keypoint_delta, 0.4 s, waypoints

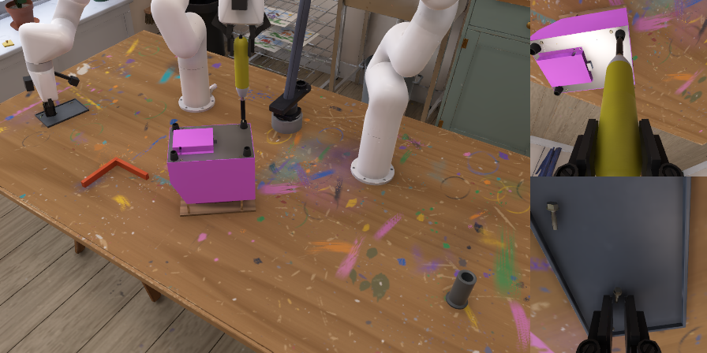R -711 896 1348, -8 100 -5, 53 0 -85, 10. L -52 510 1033, -2 96 -28, 100 1 -6, 33. Camera 928, 0 66 75, 100 -1 0

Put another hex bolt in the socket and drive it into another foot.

R499506500501501501500501500 L501508502467499501533500497
